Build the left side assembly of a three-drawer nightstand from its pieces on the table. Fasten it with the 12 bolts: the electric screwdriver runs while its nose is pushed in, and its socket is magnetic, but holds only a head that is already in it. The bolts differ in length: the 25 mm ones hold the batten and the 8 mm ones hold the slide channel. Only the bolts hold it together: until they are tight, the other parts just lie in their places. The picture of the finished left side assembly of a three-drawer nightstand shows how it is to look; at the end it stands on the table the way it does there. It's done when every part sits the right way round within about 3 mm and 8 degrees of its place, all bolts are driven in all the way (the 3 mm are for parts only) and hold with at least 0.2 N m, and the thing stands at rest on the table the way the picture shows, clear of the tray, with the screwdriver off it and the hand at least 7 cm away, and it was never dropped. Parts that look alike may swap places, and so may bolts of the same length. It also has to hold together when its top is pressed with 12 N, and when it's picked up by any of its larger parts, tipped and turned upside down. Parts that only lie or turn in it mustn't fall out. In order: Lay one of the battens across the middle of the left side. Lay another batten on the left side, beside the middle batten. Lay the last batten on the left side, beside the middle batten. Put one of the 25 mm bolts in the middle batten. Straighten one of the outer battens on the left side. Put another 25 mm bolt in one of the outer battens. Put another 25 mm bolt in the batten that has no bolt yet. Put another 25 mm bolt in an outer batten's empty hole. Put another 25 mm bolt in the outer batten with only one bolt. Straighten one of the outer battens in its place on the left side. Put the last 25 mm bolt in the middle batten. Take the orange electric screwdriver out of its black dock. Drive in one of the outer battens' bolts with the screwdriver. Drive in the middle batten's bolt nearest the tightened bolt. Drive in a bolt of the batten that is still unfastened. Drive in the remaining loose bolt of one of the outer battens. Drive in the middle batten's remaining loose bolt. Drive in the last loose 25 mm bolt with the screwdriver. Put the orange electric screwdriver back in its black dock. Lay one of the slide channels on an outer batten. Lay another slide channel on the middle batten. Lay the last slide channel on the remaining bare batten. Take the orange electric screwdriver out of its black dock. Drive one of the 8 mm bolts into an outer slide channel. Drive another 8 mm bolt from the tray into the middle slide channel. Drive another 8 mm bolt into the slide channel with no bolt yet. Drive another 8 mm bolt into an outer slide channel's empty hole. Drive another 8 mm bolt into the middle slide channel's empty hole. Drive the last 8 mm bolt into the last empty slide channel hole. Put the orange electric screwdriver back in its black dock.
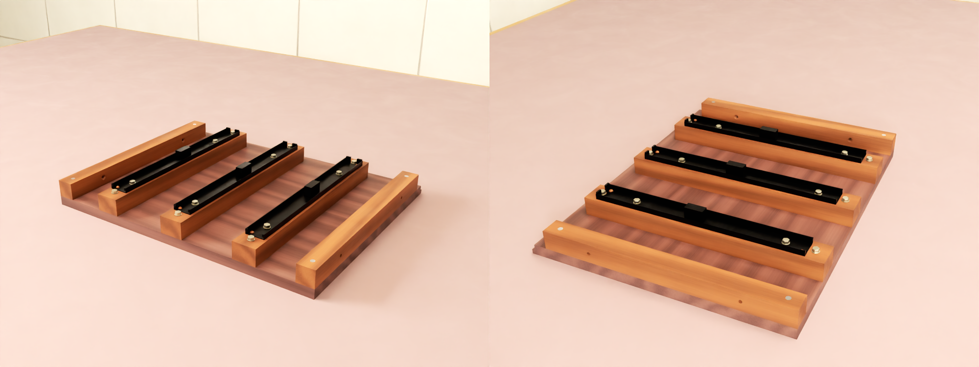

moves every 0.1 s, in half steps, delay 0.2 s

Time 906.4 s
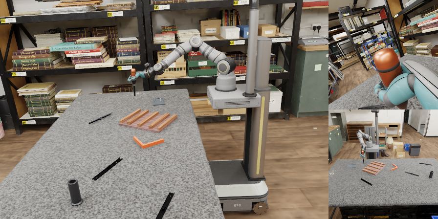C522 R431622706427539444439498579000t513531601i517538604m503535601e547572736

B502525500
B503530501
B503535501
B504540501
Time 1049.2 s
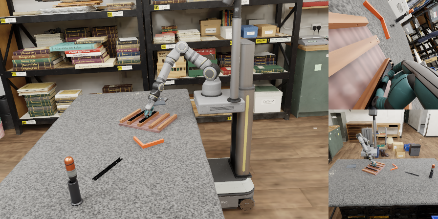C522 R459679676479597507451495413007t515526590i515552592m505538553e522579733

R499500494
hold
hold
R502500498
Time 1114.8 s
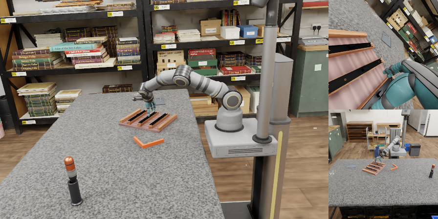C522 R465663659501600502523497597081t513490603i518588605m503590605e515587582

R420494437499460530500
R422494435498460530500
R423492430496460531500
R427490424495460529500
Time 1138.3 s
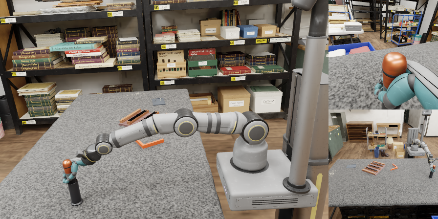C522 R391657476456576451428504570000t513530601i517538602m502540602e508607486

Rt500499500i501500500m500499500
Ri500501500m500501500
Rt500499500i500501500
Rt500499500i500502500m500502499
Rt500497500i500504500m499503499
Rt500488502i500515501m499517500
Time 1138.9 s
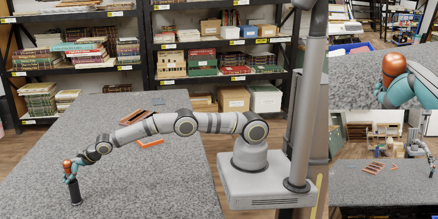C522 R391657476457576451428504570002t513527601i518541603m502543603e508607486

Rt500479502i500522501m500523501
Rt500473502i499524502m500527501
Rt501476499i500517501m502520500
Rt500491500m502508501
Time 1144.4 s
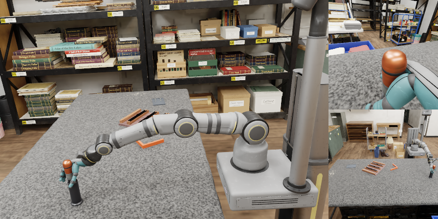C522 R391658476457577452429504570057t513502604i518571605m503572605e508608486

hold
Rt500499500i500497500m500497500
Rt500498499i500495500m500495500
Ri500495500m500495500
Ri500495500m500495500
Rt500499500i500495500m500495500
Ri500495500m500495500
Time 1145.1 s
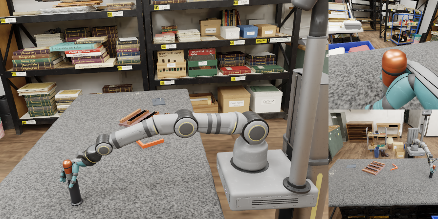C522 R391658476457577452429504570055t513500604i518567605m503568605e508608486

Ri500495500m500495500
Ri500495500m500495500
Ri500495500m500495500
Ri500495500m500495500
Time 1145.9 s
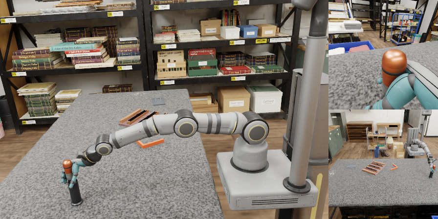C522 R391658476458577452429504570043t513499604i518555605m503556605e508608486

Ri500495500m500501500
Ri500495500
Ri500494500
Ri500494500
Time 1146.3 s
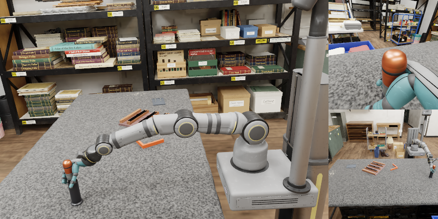C522 R391658476457577452429504570040t513499604i518549606m504554606e508608486

Rt500512500i499494497m500496498
Rt501525499i499487493m500492497
Rt502532496i498482489m501490496
Rt502522497i499487493m501489496
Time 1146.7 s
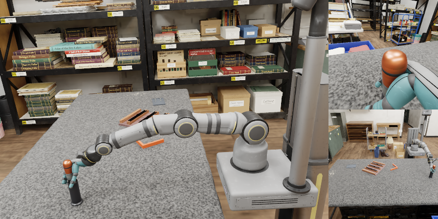C522 R391658476458577452429504570036t513501604i518545606m503554605e508608486

Rt501518495i497485494m501480493
hold
Rm500487496
Rt501508498i496480489m500498500
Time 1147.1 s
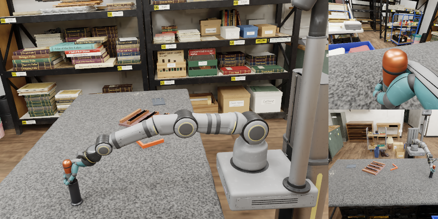C522 R391658476457576452428504570001t513527602i517537602m504545603e508608486

hold
Rm499500500
Rt501509497
hold
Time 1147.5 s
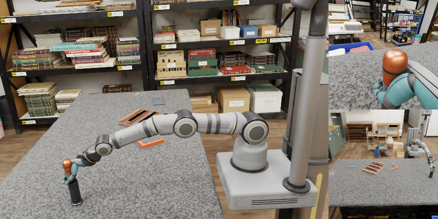C522 R391658476457576451428504570000t513528601i518539604m504537601e508608486

hold
hold
hold
hold
Ri496481489
Rm500500501
hold
hold
hold
hold
hold
hold
hold
hold
hold
Ri496481489
hold
hold
Rm500501501
Rt500508498
hold
hold
hold
hold
hold
Ri496480488
hold
hold
hold
hold
Rm500502501
hold
hold
hold
hold
hold
hold
hold
hold
Rm500502502
hold
hold
Ri496480488
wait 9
Rt501508498
Rm500503502
hold
Ri496479487
hold
hold
hold
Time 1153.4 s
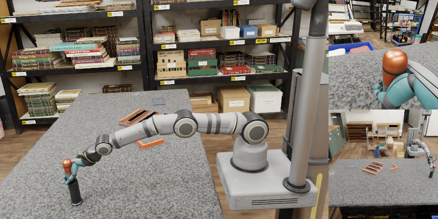C522 R391658476457576451428504570000t513528601i518537603m504537602e508608486

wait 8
R506500499
R506498499
R506492499
R506484499500500500500
R506472499
R506456499498502502500m500501500
R504444502498502504500t500507499m500495497
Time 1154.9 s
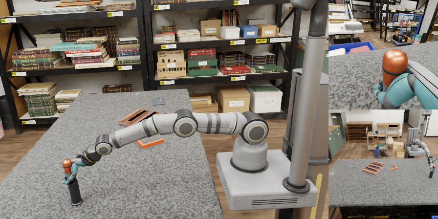C522 R391658476457576451428504569000t513528601i518537603m504539603e508607486

R504434502496502504500
R504426504496500504500
R506420503496500504500t502510497m500499499
R506414503496500504500
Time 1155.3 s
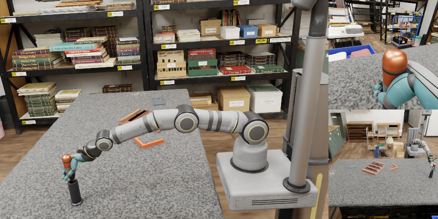C522 R391651476454574451428502570000t512527602i518536603m504537602e509602486

R506408503
R509406505t502509498
R515418508501498492500
R528440517502496486500
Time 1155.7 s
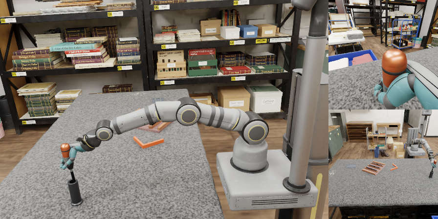C522 R391639476452571449428501570000t512528601i517536603m504537601e511595487

R548472529505494473500t501508498i497482489
R565506539506492465500
R582530547507490457500
R591548552509490453500
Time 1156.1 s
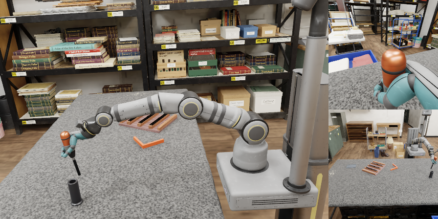C522 R395629478457575449427505569000t513527602i517535602m504536601e514590488

R593556556506492449500
R593560556506492447500
R593562558504494445500
R595564557502496445500
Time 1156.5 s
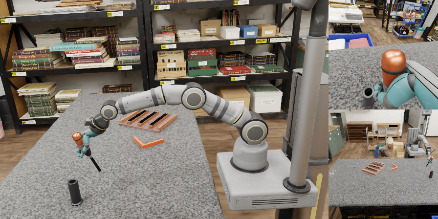C522 R408635486478584451427519566000t513527602i517536603m504536601e517583493

R595562555500498446500
R593562554500500446500
R591562552500502446500
R589562552498504446500
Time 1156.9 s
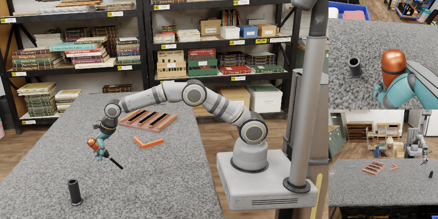C522 R423645494504587451434538564000t513527602i517536603m504536601e518582497

R591564552496506446500
R589562554496508448500
R582558551496508450500
R572550544497508458500
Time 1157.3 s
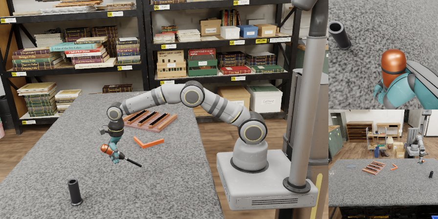C522 R438655502527582450448556565000t513527602i517536603m504536601e517585500

R554538534496506468500
R537524524497504478500
R520512516
hold
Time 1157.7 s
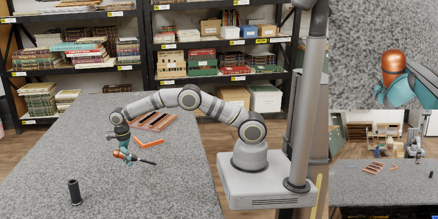C522 R450663509543573447466568565000t513527602i517536603m504536601e515589503

hold
hold
hold
hold
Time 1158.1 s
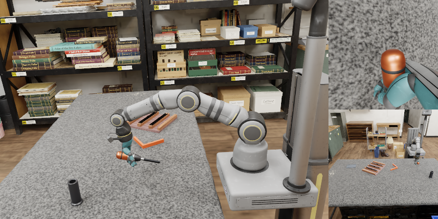C522 R453665511546570446470570565000t513526602i517534602m504536601e515591504

Rt501509498
B500499500
B500495500
B500491500
B500486500
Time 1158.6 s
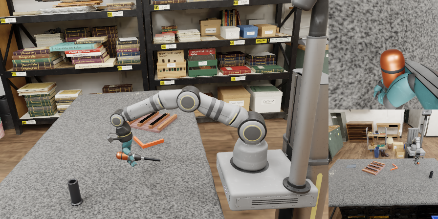C522 R453665511547570446470570565000t512526602i517534602m504536601e515591505

B500481500
B500476500
Ri497484490 B500472500
B500467500
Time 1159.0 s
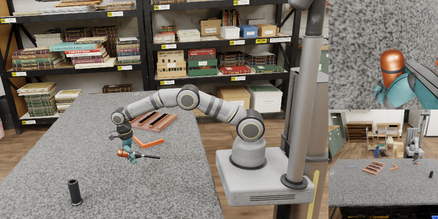C522 R453665517547570446470570565000t512526602i517534602m504536601e515591510

B500463500
B500459499
B500455499
B500450500
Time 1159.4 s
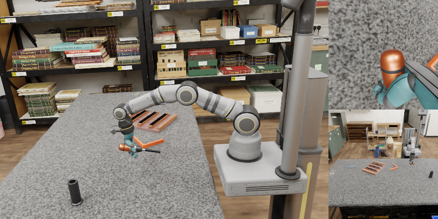C522 R453665531547570446470570565000t512526602i517535603m504536601e515591523

B500447500
B500443500
B500440500
B500437500
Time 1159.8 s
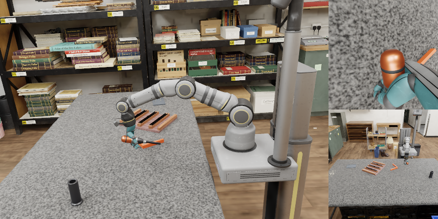C522 R453665553546570446470570565000t512526602i517535602m504536601e515591543

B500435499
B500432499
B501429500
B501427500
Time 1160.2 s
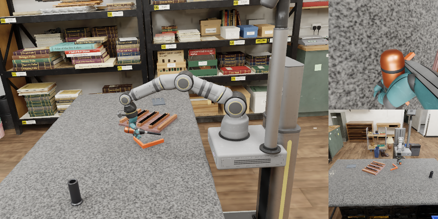C522 R453665579546570446470570565000t512526602i517535602m504536601e515591569

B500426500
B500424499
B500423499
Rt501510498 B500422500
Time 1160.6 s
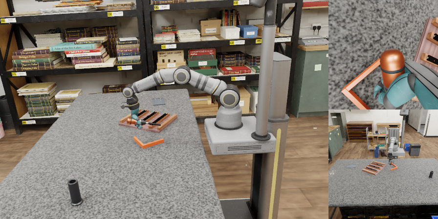C522 R453665610546570446470570565000t512526602i517534602m504536601e515591600

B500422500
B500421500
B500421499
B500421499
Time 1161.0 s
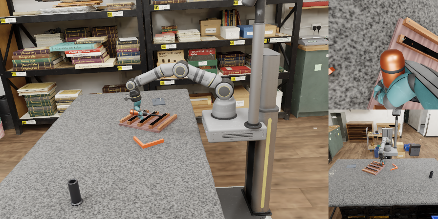C522 R453665643546570446470570565000t512526602i517534602m504536601e515591632

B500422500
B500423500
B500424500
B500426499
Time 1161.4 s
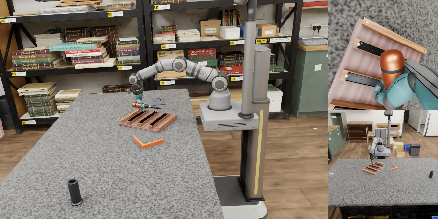C522 R454665676546570446470570565000t512526602i517534602m504536601e516591665

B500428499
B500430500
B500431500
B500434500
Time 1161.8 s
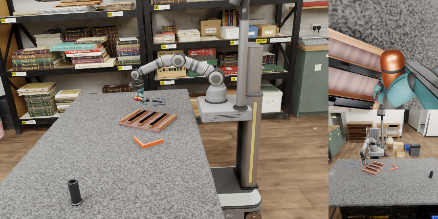C522 R454665707546570445470570565000t512526602i517534602m504536601e516591696

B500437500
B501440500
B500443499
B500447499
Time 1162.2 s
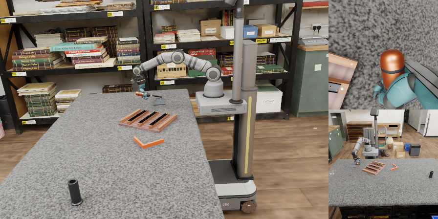C522 R454665734546570445470570565000t512526602i517534602m504536601e516591724

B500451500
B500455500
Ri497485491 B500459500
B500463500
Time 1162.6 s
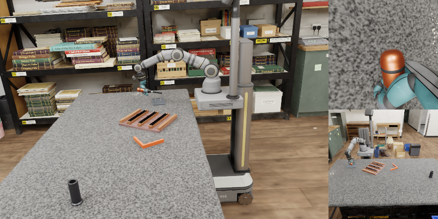C522 R454665756546570445470570565000t512526602i517534602m504536601e516591746

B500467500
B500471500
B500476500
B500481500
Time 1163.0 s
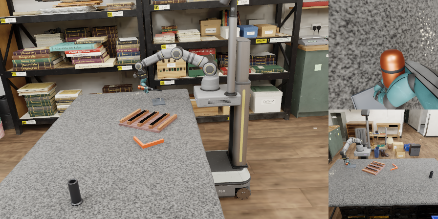C522 R455665771546570445471570565000t512526602i518536603m504536601e517591762

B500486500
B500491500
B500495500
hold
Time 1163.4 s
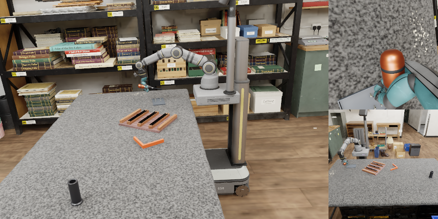C522 R455665778546570445470570565000t512526602i517535603m504536601e517591771

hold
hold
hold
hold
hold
